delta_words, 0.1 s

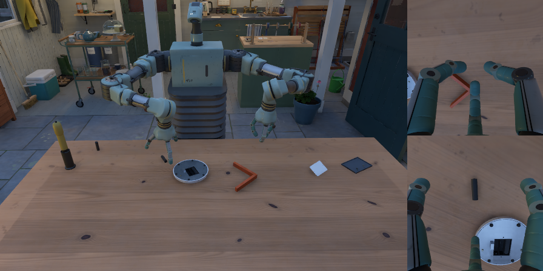R -189 705 1070, -11 97 23, 99 13 -6, 142, tips 0 -82 147, 71 41 147, -71 41 147. L 252 648 1081, -7 99 13, 91 1 42, 33, tips 0 24 147, 21 -12 147, -21 -13 147. Base. Camera 1545, -1 51 86, 100 1 0

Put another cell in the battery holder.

R down 1 away 1 ccw 1 close 23t500514504i482489506m518489506 L right 0 open 1t500500500i500500500m500500500 B500500500
